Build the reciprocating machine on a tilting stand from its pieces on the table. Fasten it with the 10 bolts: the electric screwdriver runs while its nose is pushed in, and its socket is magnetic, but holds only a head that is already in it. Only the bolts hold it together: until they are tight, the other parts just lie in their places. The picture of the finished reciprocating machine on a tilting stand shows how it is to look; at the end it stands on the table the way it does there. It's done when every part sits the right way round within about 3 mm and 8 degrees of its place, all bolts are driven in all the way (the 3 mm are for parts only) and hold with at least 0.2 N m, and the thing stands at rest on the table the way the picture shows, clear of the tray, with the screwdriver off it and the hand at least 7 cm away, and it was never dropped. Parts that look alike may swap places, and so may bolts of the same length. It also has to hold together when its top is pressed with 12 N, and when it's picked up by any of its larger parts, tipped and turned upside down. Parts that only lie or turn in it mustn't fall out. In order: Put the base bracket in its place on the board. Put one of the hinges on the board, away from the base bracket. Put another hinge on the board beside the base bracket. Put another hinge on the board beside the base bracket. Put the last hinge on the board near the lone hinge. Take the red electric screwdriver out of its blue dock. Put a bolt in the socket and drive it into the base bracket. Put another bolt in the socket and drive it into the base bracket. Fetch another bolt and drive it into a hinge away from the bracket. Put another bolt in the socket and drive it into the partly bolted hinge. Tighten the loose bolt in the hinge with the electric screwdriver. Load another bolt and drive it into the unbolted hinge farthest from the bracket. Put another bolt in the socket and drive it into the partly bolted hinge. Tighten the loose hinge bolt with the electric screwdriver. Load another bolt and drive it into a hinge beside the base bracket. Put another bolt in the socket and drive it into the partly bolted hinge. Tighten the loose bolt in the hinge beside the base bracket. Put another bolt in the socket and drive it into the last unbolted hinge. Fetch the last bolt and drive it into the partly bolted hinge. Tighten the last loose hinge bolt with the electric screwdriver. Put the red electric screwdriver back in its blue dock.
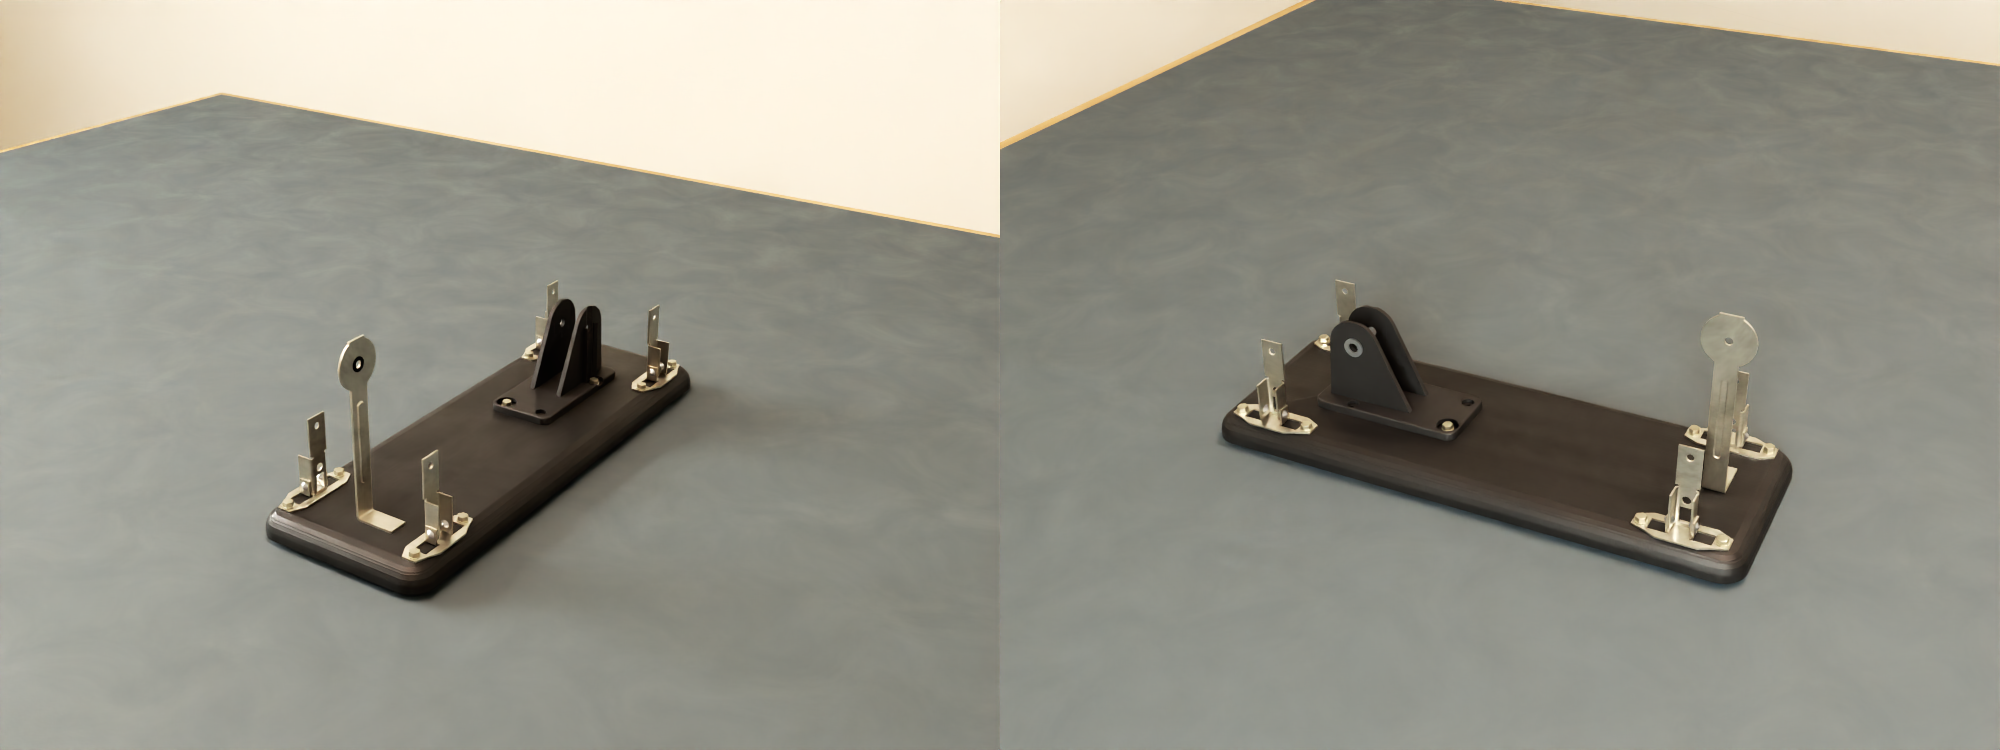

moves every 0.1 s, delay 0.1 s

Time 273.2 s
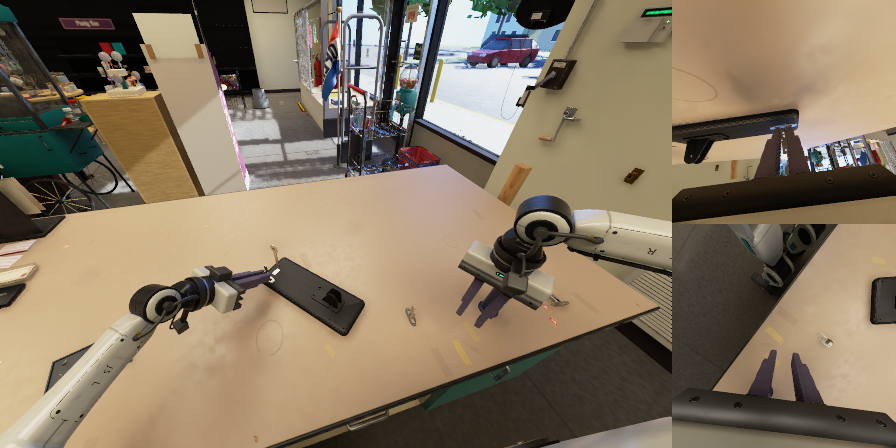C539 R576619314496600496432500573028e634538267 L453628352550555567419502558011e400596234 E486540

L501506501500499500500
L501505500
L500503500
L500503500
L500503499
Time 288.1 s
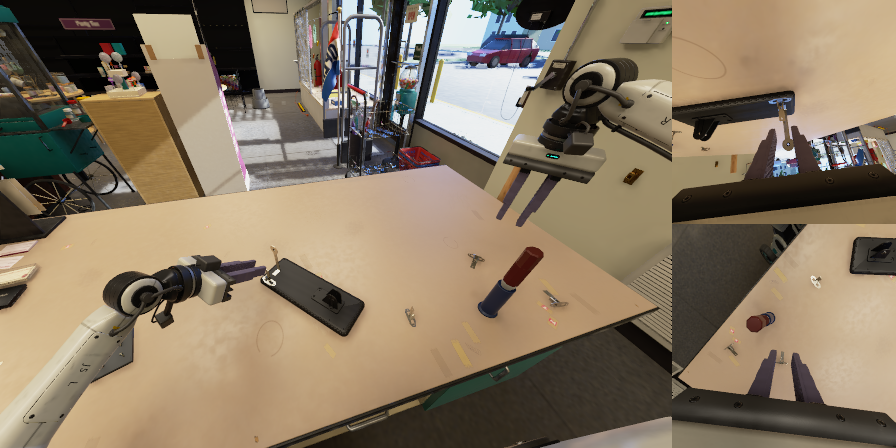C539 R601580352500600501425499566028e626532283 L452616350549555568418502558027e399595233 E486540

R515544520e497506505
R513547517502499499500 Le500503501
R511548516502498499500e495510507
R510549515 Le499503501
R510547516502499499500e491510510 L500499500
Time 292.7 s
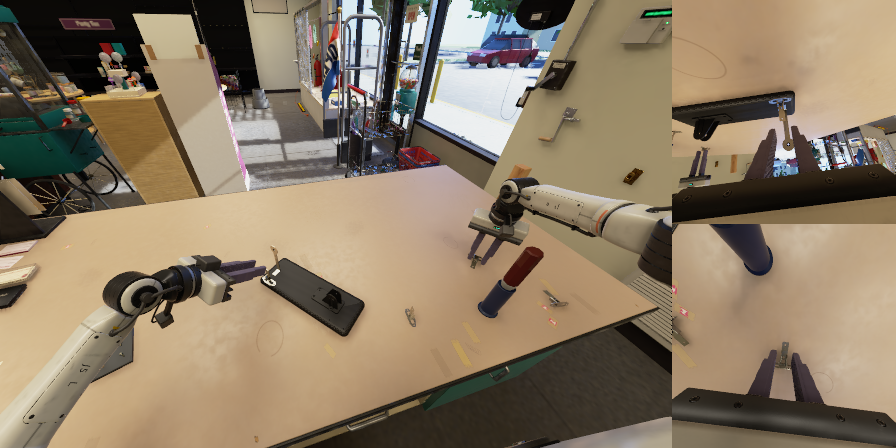C539 R616639374504600505422500563028e613548297 L452616350549555568418502558027e399596233 E486540

R501508500
R500507500
hold
R500502501
R500501500500500500472
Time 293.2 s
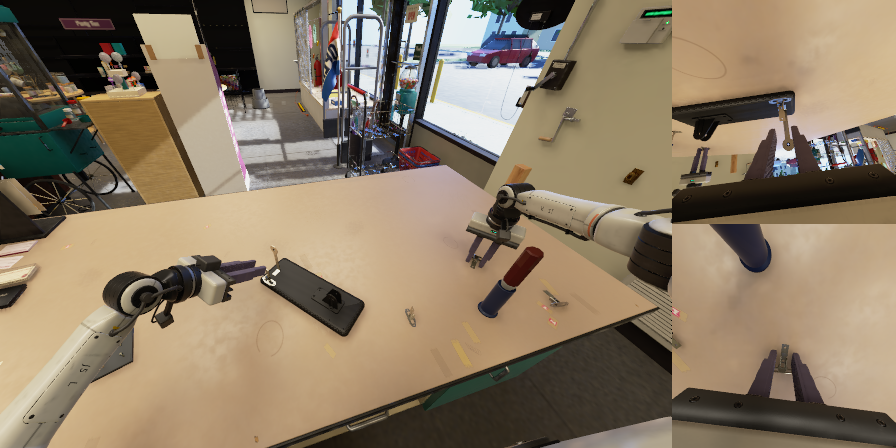C539 R616642374504600505422499563028e611550298 L452616350549555568418502558027e399596233 E486540

R500500500
hold
hold
hold
hold
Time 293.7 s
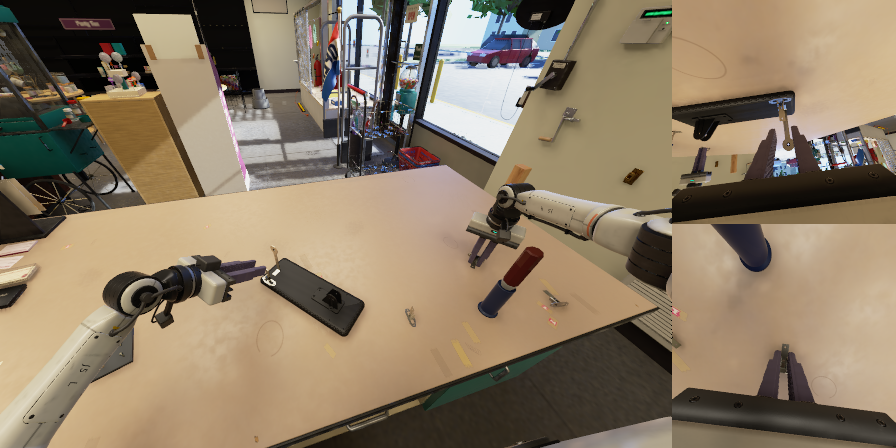C539 R616642374504600505422499563012e611550298 L452616350549555568418502558027e399596233 E486540

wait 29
R499492500
R499479500
R489474499
R474478496500502500500
R461486493500504500500
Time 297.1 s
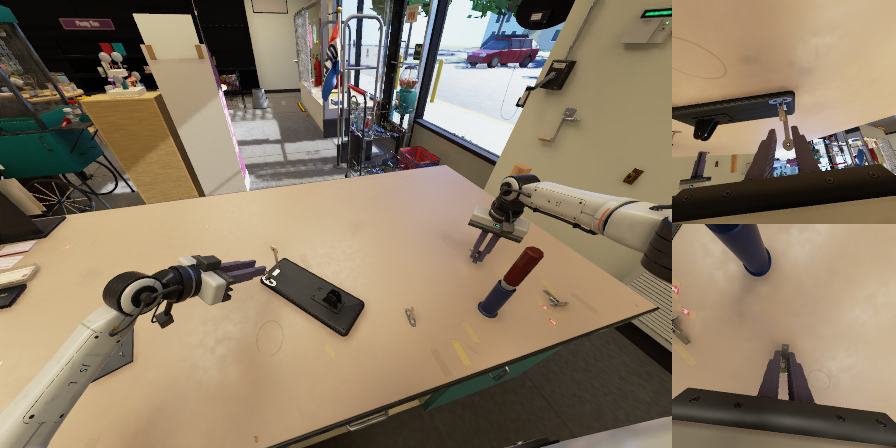C539 R614635374504600506422499563012e613547297 L452616350549555568418502558027e399596233 E486540

R455493491500505500500
R452496490499505500500e496494504
R452496490499505501500
R454499491500505501500
R458502494500505500500
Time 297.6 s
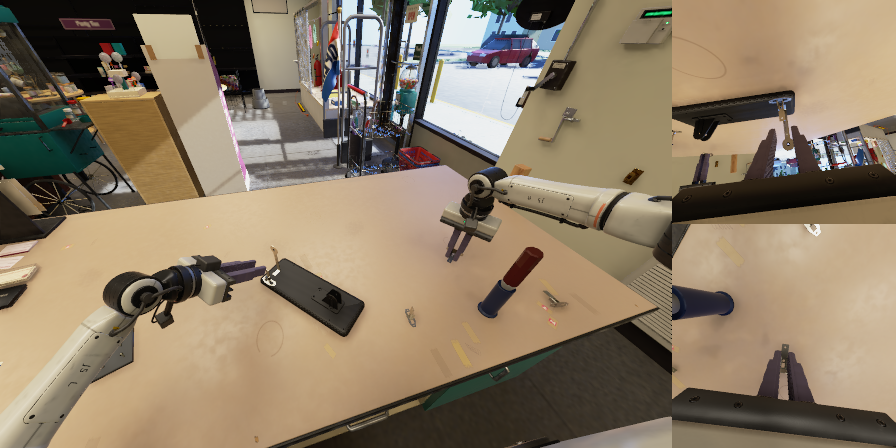C539 R590631369505600506428499569012e613543297 L452616350549555568418502558027e399596233 E486540

R469509496
R483519497499501500500
R493521498500501501500
R498516499
R500509500
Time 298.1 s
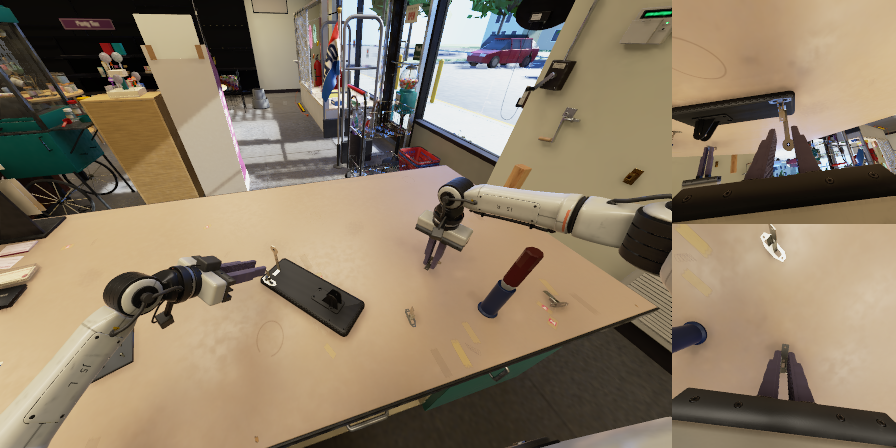C539 R575637367505600505432500573012e608546301 L452616350549555568418502558027e399596233 E486540

hold
hold
hold
hold
R500500500
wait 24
R500502500
R500506499499502500500
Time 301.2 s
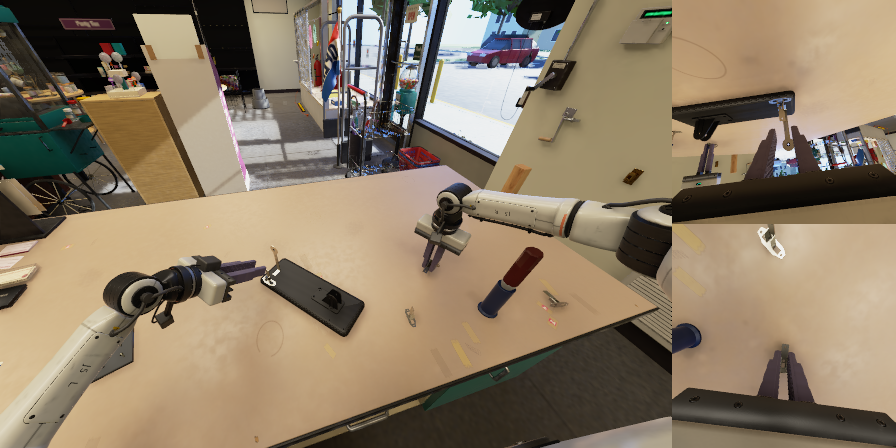C539 R575640367504600505432499573012e608547301 L452616350549555568418502558027e399596233 E486540

R500508499499503500500
R500507499
R501505499
R501504499
R500503500
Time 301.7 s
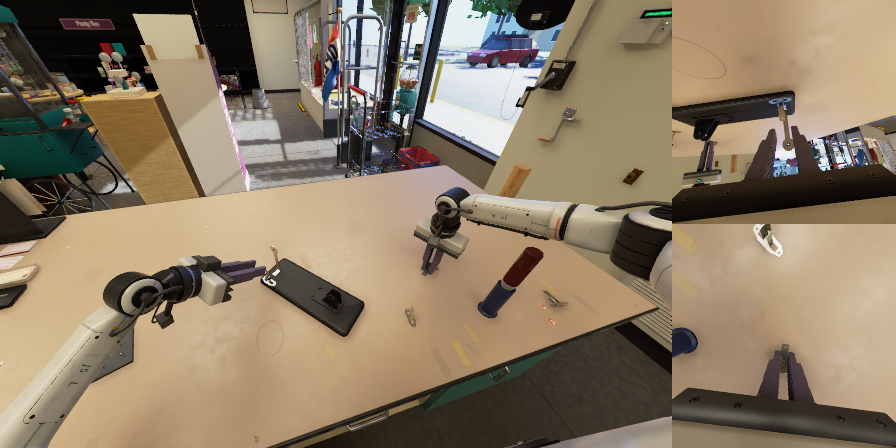C539 R575643366504600504434500575012e607549302 L452616350549555568418502558027e399596233 E486540

hold
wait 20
R500503500500500500515
hold
hold
hold
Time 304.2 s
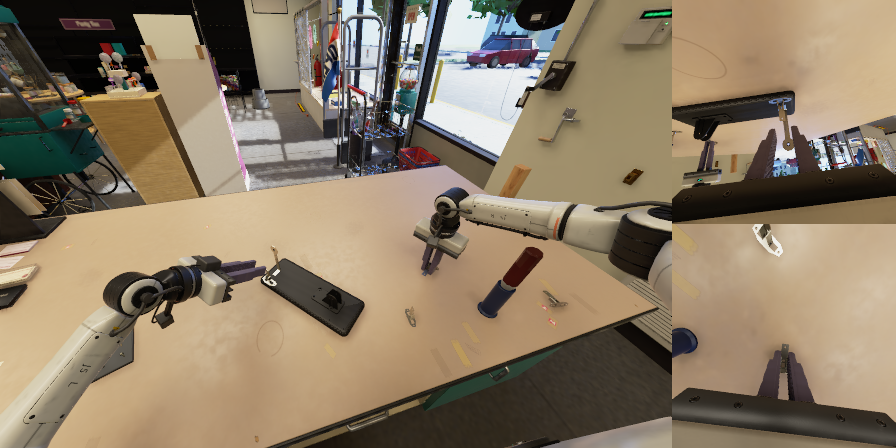C539 R575643366505600504434500575018e607549302 L452616350549555568418502558027e399596233 E486540

hold
R500501500
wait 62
R500493500
R500481499501500499500
R501480500506500494500
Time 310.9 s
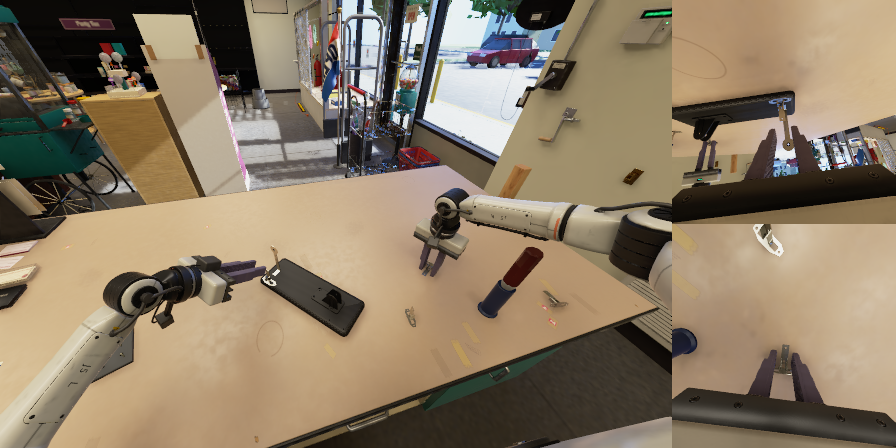C539 R575643366505600504434500575027e607549301 L452616350549555568418502558027e399596233 E486540

R501489500512500488500e505490498
R500496500515499484500
R499498500516499483500
R499498500516500484500
R499498500516500484500
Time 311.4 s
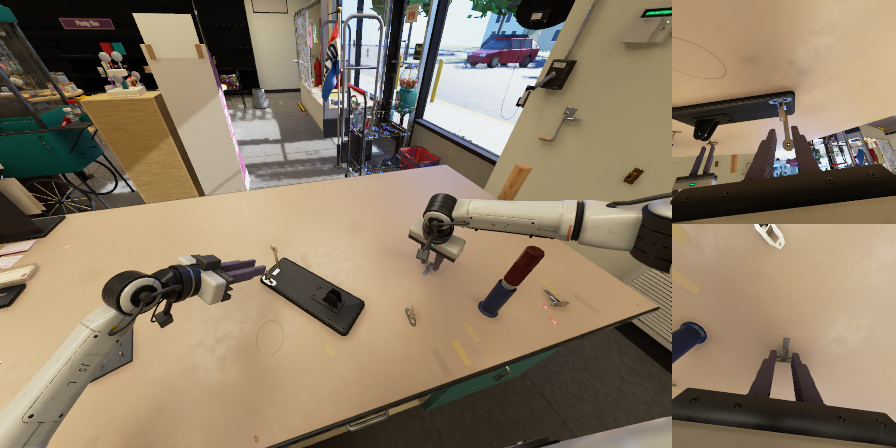C539 R576635366527593526433498574027e609544301 L452616350549555568418502558027e399595233 E486540

R499498500515499484500
R498498500514499486500
R498497499512500488500
R499497499510500490500
R499498500508499492500e487504507
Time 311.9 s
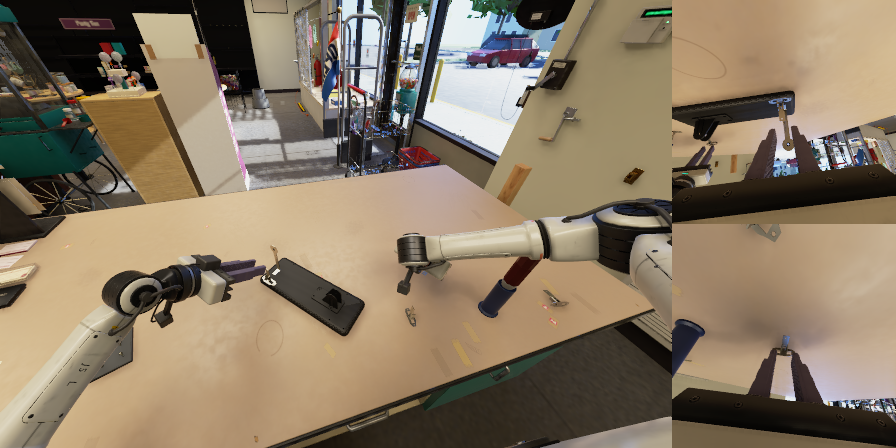C539 R575634366547573548431496573027e601549305 L452616350549555568418502558027e399595233 E486540

R499499500505499494500
R499499500503500497500
hold
hold
hold
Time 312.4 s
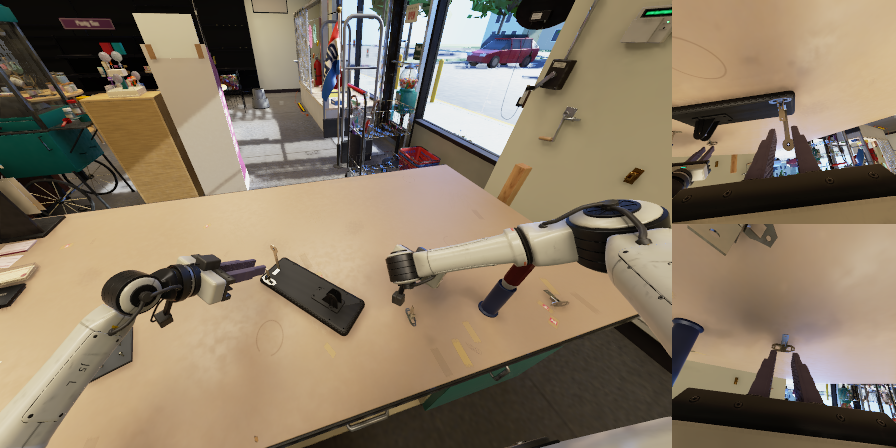C539 R575632366555562556431496572027e597550308 L452615350549555568418502558027e399595233 E486540

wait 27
R503503501
R506509504
R506512505
R504511504
R504509503
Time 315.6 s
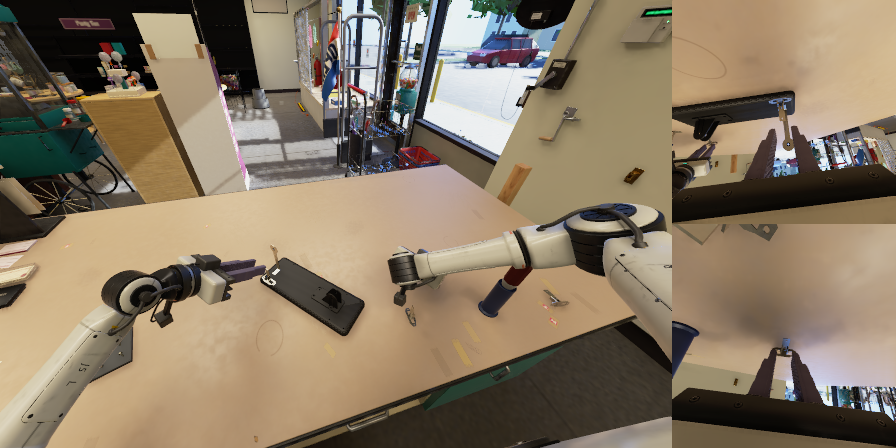C539 R577635368555562556431496572027e597552307 L452615350549555568418502558027e399595233 E486540

R503509503
R502506503
hold
hold
R500500499499500500473
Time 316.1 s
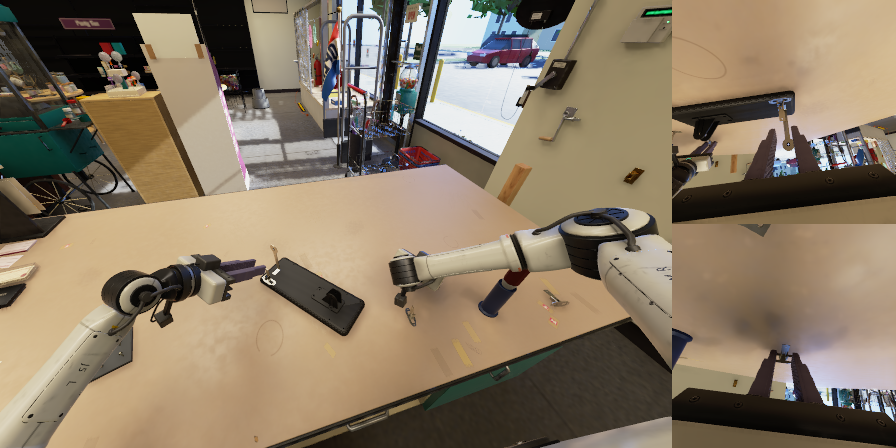C539 R578639369555562556431496572027e596553307 L452615350549555568418502558027e399595233 E486540

hold
hold
hold
hold
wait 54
R499494500
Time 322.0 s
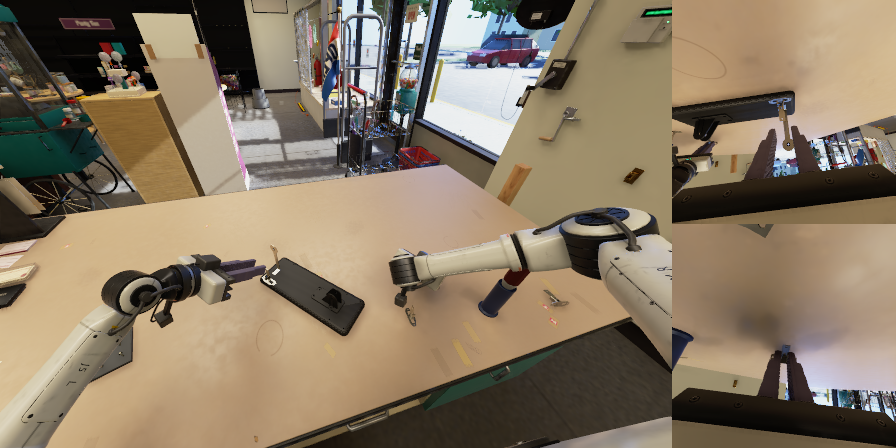C539 R578639369555562556431496572012e596553307 L452615350549555568418502558027e399595233 E486540

R498482499499500501500
R491476496494500504500
R480479491487499510500
R472487488483498514500
R467494486481498516500e504485500
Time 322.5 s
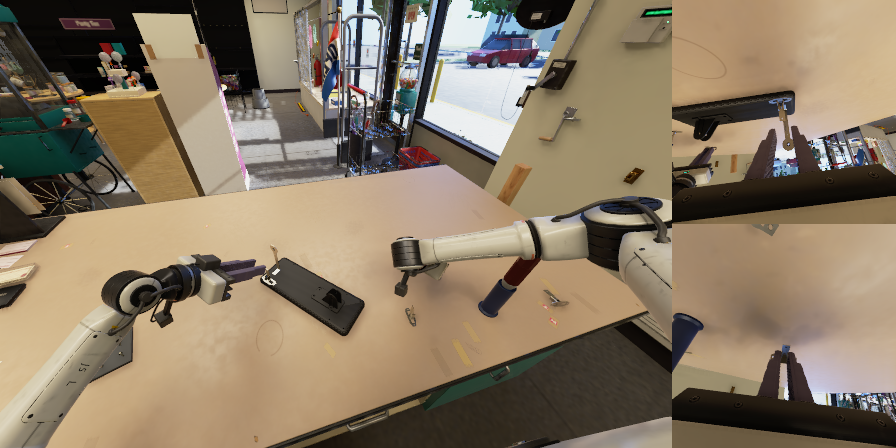C539 R573631367549572550430498572012e600547306 L452615350549555568418502558027e399595233 E486540

R465497484479497516500
R465497483479497517500
R465497483480498517500
R465498483480498517500
R464497483479498517500
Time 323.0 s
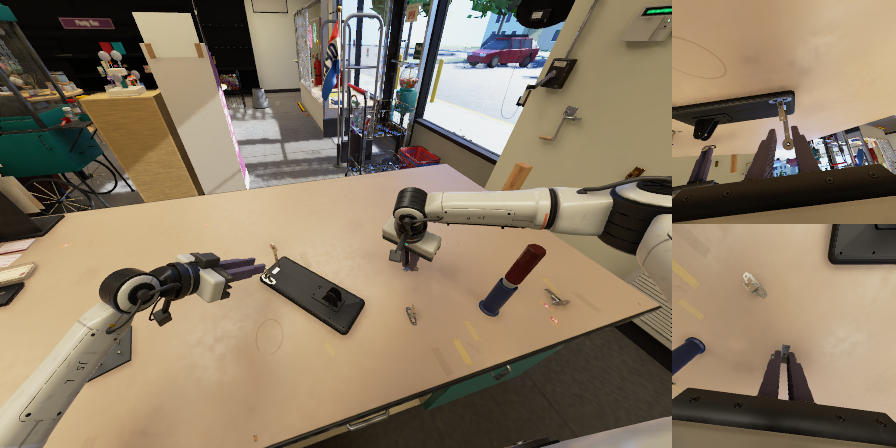C539 R556628359524595522427502568012e601541307 L452614350549555568418502558027e399595234 E486540

R465495483479498517500
R465494484480497516500
R465495483480497516500
R464494483480498517500
R464493484480498517500
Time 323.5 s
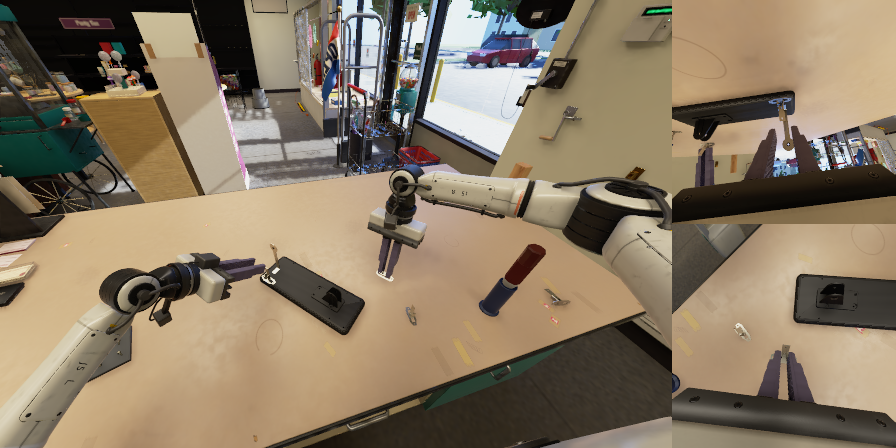C539 R534625348490597479422505562012e594545310 L452614350549555568418502558027e399595233 E486540

R466493485480498516500
R468495485481498515500
R475502487485498513500
R486514492492499508500
R494520496496500503500
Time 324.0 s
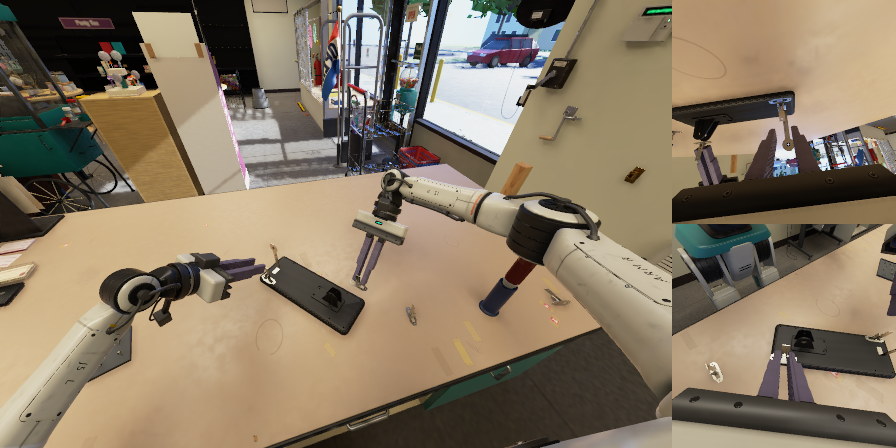C539 R515623339465576446418503557012e579555313 L452614350549555568418502558027e399595233 E486540

R498518499
R500512500
hold
hold
hold
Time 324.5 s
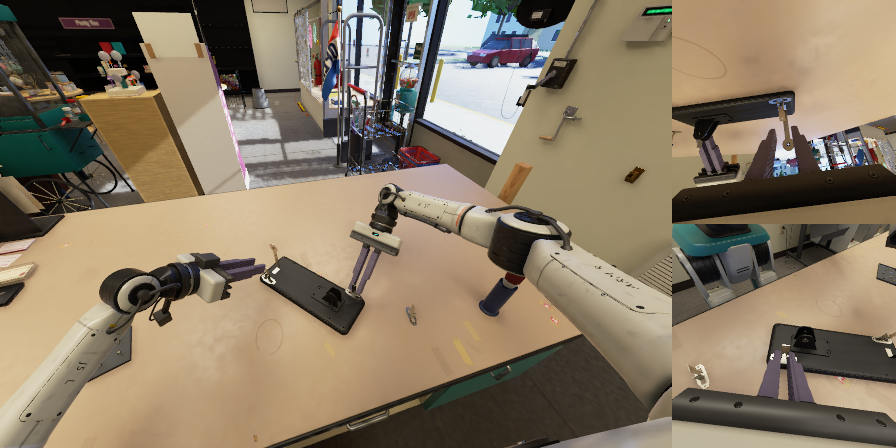C539 R514631337463573443418503557012e575559313 L452614350549555568418502558027e399595233 E486540

hold
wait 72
R500501500
R499504501
R498506501499500500500
R498505500
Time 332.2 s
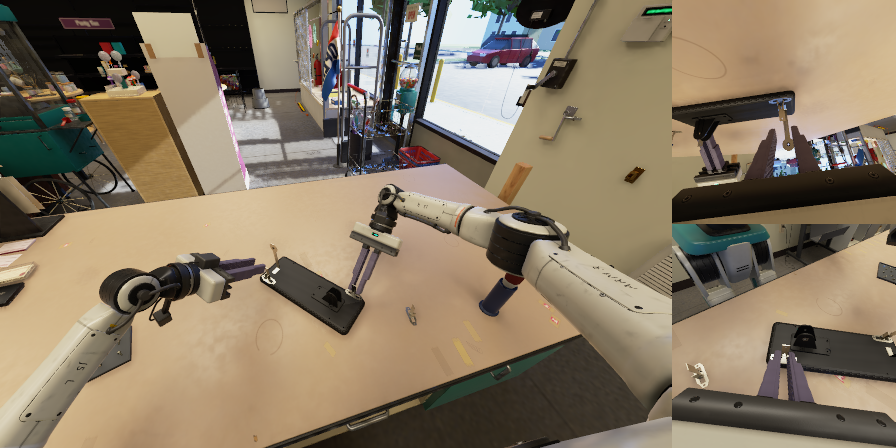C539 R514632338463573443418503557012e574559313 L452614350549555568418502558027e399595233 E486540

R499503500499500499500
R500503500
hold
R500502499
R500502499
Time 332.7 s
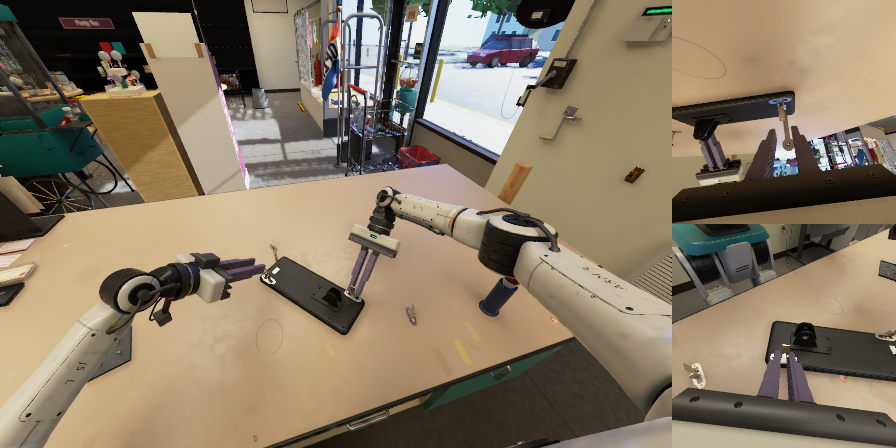C539 R513633338463573442418504557012e571560313 L452614350549555568418502558027e399595233 E486540

hold
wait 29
R501500500
hold
R501501500
hold
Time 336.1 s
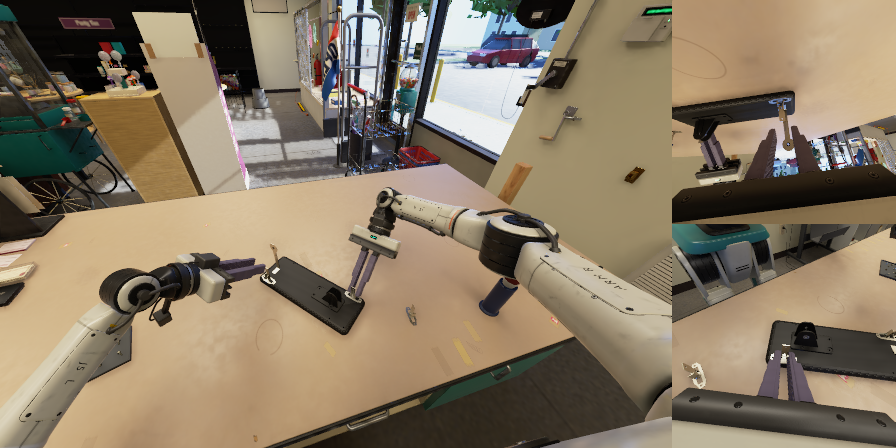C539 R514634338463573442418504557012e572561313 L452614350549555568418502558027e399595233 E486540

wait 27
R500500500500500500516
hold
hold
hold
hold
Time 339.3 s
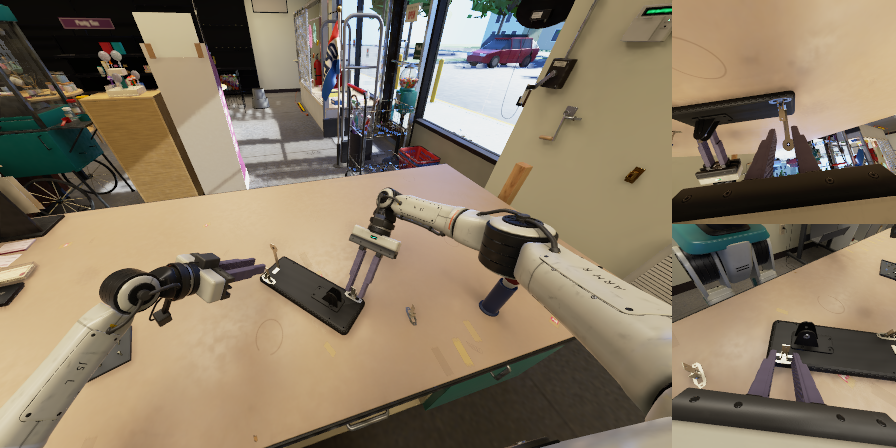C539 R514634337463573442418505557028e571561313 L452614350549555568418502558027e399595233 E486540

R500500500
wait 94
R501496501
R503485504
R507477506503496502500
R513480502511486506500
R519487497517477510500
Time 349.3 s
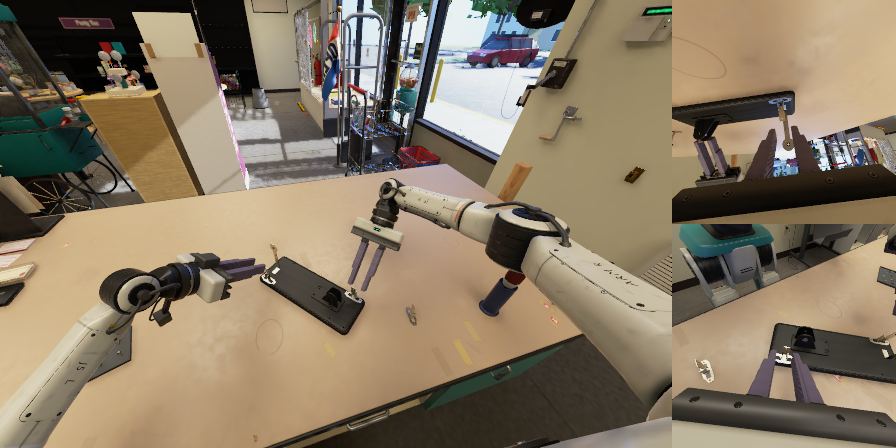C539 R516627339465575443415500553028e574558314 L452614350549555568418502558027e399595233 E486540

R520493494519472512500
R519498492520470512500
R519498491520469511500
R519497492519469509500
R519497492517468508500
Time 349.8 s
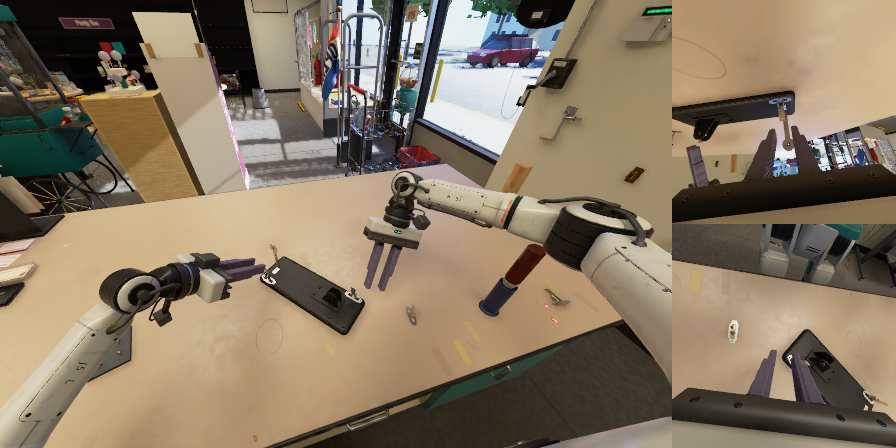C539 R527624336476587458405470494028e592553309 L452614350549555568418502558027e399595233 E486540

R519497492516467507500
R520497492516466506500
R520497492516466504500
R520497491515465503500
R519497491513465501500
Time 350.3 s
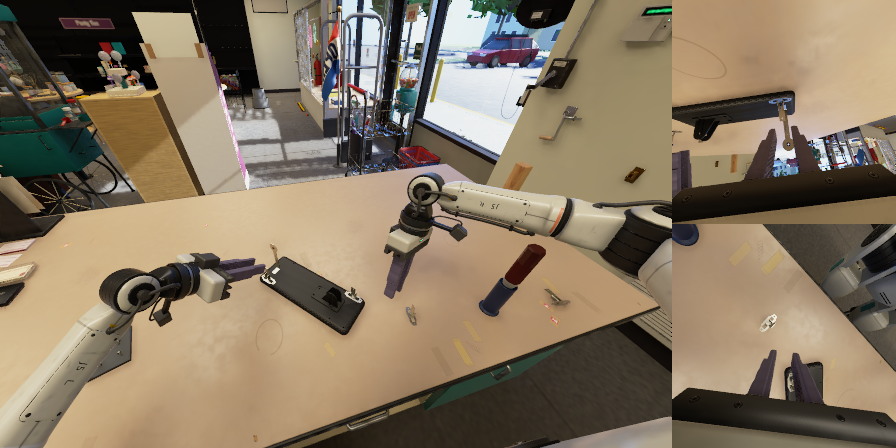C539 R537622332487596477435474429028e606549303 L452614350549555568418502558027e399595233 E486540

R519497492512465500500
R519496493511465499500
R519496493511466497500
R517499494509470497500e513492489
R512508495506479498500
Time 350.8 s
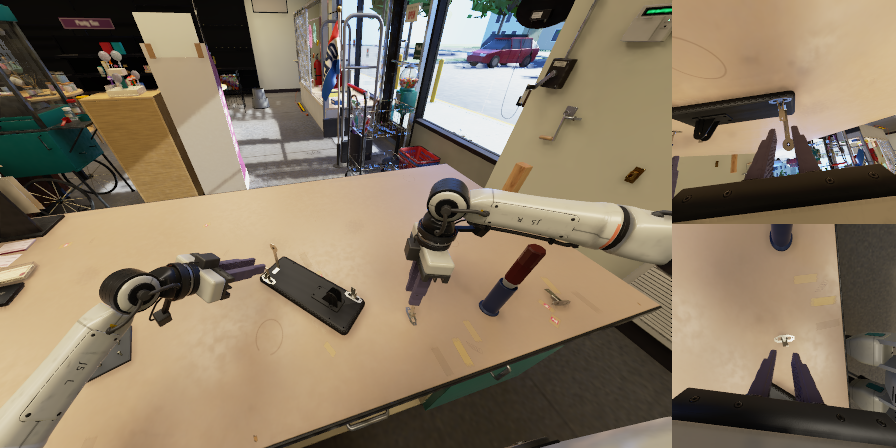C539 R548620327499600496494496400028e615546295 L452614350549555568418502558027e399595233 E486540

R507516497503487499500
R503517499501494499500
R501513500
R500506501
hold
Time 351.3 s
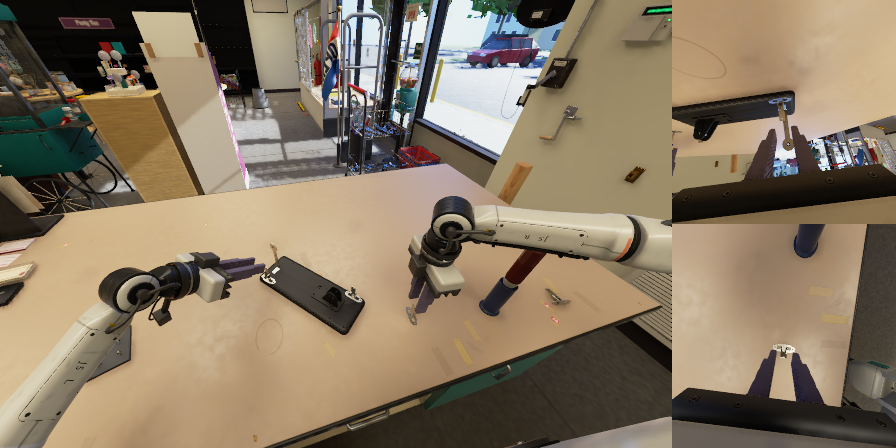C539 R551627327501600500512500401028e617546293 L452614350549555568418502558027e399595234 E486540

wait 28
R500501500
R499508500
R499515499
R500516499
R500515500
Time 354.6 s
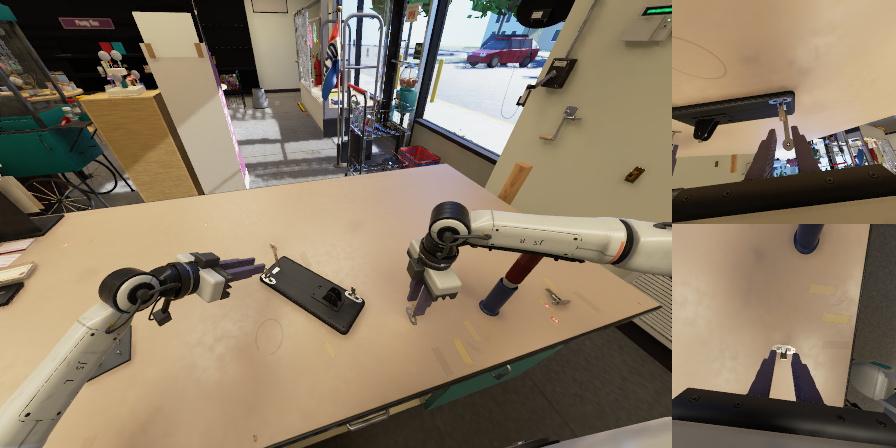C539 R550630326501600500511500401028e617548293 L452614350549555568418502558027e399595234 E486540

R500513500
R500510500
R500509500
R500508500
hold
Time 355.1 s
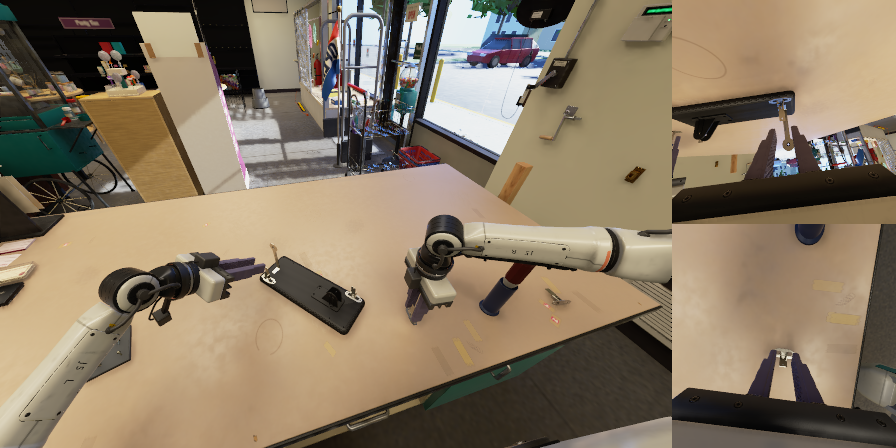C539 R551637326501600500511500401028e616550294 L452614350549555568418502558027e399595234 E486540

R500501500
R500500500500500500472
hold
hold
hold
hold
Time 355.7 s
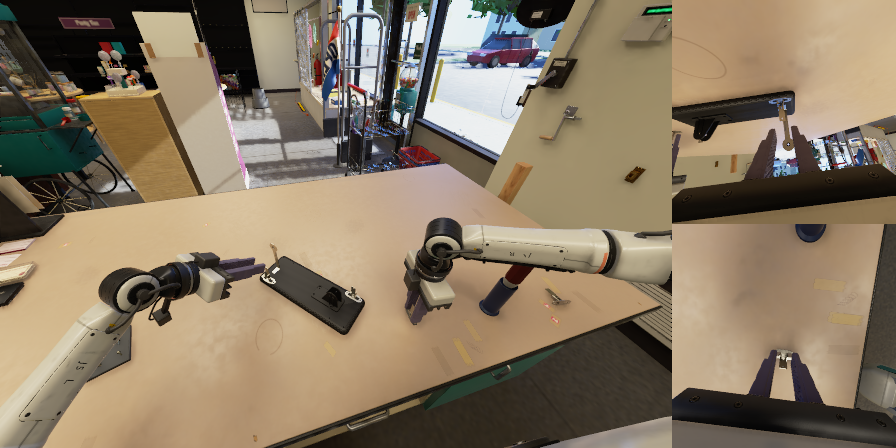C539 R551638326501600500511500401015e616550294 L452614350549555568418502558027e399595234 E486540

hold
hold
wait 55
R499492499
R498480499500502500500
R491475498500512500500
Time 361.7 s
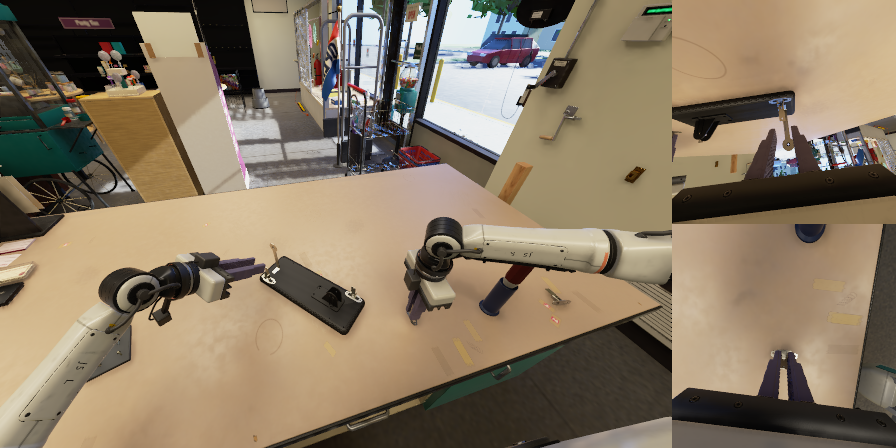C539 R550637326501600500511500401012e616550293 L452614350549555568418502558027e399595233 E486540

R481477496499525500500
R475484496499533500500
R472492496500536500500
R471496496500537500500e480503516
R472497496500538500500
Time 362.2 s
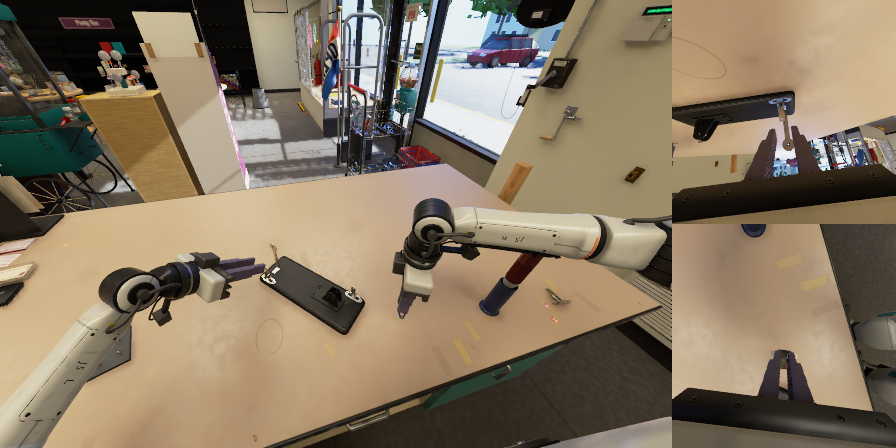C539 R542627325501600499471499404012e611550299 L452614350549555568418502558027e399595234 E486540

R471496496500538500500
R470495496500538500500
R470495497500538500500
R471495497500538501500
R471495496501538501500
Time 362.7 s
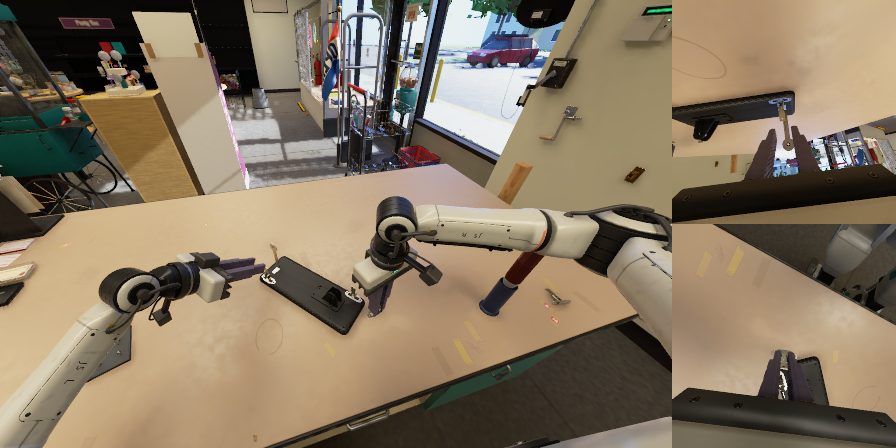C539 R524624323500600498411500454012e598552307 L452614350549555568418502558027e399595234 E486540

R470494495500538500500
R470494495500538500500e471502511
R471495496500538500500
R474497496500536500500
R476501496500533500500
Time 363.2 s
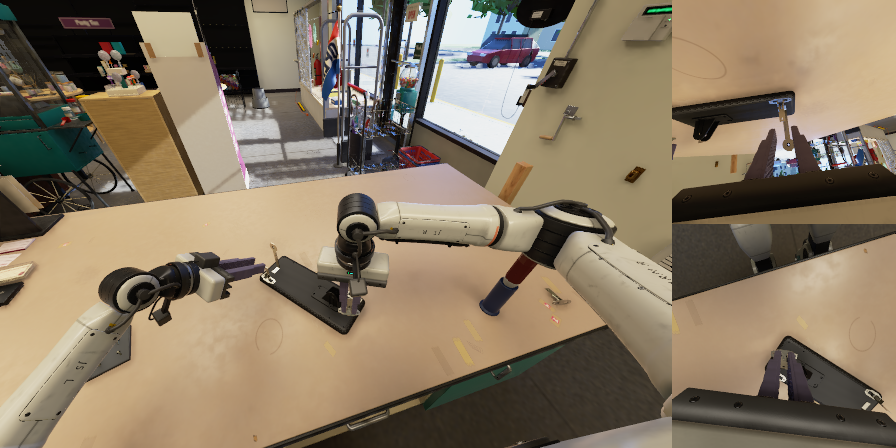C539 R508621320499600499403499526012e583554312 L452614350549555568418502558027e399595234 E486540

R483510498500523500500
R493520499500510500500
R499520499500503501500
R501515500
R501508500
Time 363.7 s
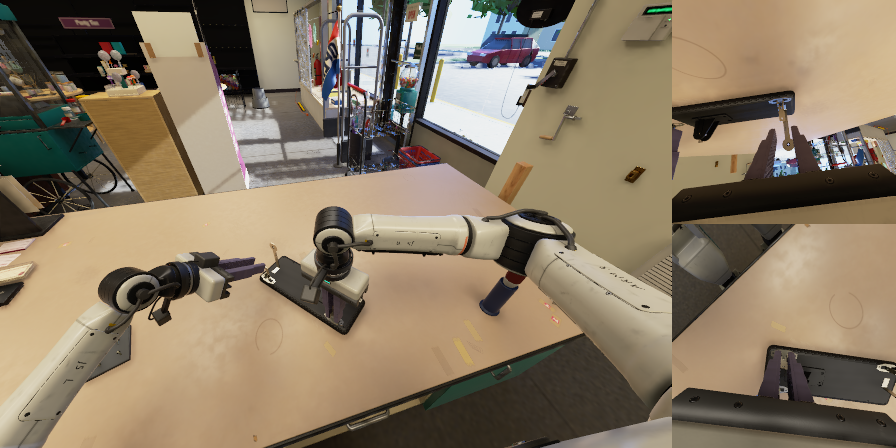C539 R501627319499600499418499558012e576559313 L452614350549555568418502558027e399595234 E486540

hold
hold
R500500500
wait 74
R501503502500501499500
R503507504
R503507503
